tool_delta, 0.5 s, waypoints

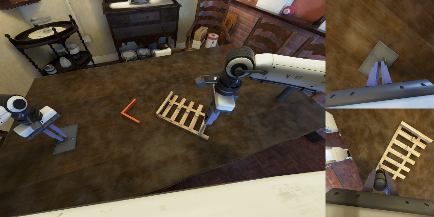R 194 434 282, 0 100 0, 16 0 99, 29. L -502 569 258, 0 100 0, -47 0 -88, 10. Base. Head -7 53. Camera 601, 0 80 61, 100 0 0

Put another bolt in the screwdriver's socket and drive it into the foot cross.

R499500504500500500471 L499498514 B500500500
